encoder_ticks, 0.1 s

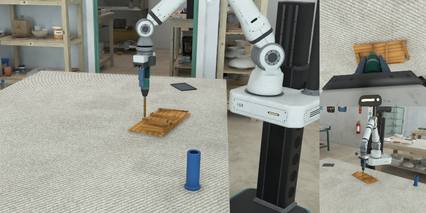R joints 40 28 106 0 46 31, 456 -327 936, 1 0 -100, -94 -34 -1, 35. Torso joints 480. Base. Camera 1557 851 1335, -68 -67 -30, -71 71 1
2498,2361,3256,2050,2569,2397,35,480,0,0,2048

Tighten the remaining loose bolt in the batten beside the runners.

2499,2365,3258,2052,2565,2395,25,480,0,0,2048
